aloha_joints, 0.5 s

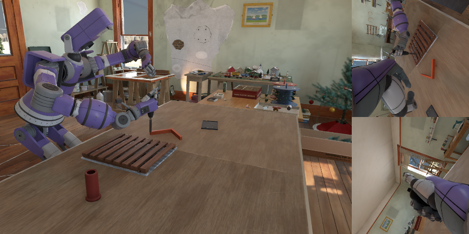R joints 107 58 -99 90 53 46 124, 590 -137 1002, -7 94 33, 99 3 10, 0, tips 67 95 79, 21 34 77, 5 29 63, -11 28 59. L joints 143 66 -88 120 98 -55 -46, 522 159 1041, 64 7 -76, -1 100 9, 2, tips 18 -35 107, 18 -60 108, 6 -44 74, -10 -40 66. Torso joints 320. Base. Camera 903 -1244 1237, -17 94 -29, 98 18 2
[2.495, 1.146, -1.538, 2.095, 1.706, -0.962, -0.809, 0.03, 0.018, -0.035, 0.107, 0.018, -0.060, 0.108, 0.006, -0.044, 0.074, -0.010, -0.040, 0.066, 1.873, 1.013, -1.724, 1.562, 0.933, 0.807, 2.168, 0.00, 0.067, 0.095, 0.079, 0.021, 0.034, 0.077, 0.005, 0.029, 0.063, -0.011, 0.028, 0.059, 0.320, 0.000, 0.000, 0.000]

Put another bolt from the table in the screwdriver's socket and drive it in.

[2.490, 1.147, -1.541, 2.098, 1.701, -0.957, -0.809, 0.03, 0.018, -0.035, 0.107, 0.018, -0.060, 0.108, 0.006, -0.043, 0.074, -0.010, -0.040, 0.066, 1.885, 1.017, -1.725, 1.570, 0.933, 0.797, 2.171, 0.00, 0.064, 0.096, 0.079, 0.021, 0.034, 0.073, 0.005, 0.031, 0.061, -0.011, 0.029, 0.058, 0.322, 0.000, 0.000, 0.000]
